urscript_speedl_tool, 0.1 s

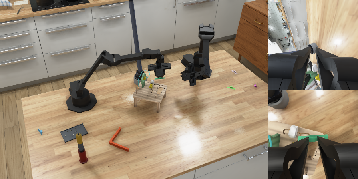R 160 1144 1556, 12 98 13, 99 -12 -3, 17. L 313 1164 1609, -61 47 64, 13 86 -50, 10. Camera 1310, -1 63 78, 100 1 0

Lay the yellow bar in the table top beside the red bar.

speedl(in_tool([-0.110, 0.003, 0.069, 0.15, 0.05, 0.97]), a=5) # right
rq_move(209) # right
speedl(in_tool([0.190, 0.047, -0.113, -0.56, 0.11, 0.84]), a=5) # left
rq_move(215) # left
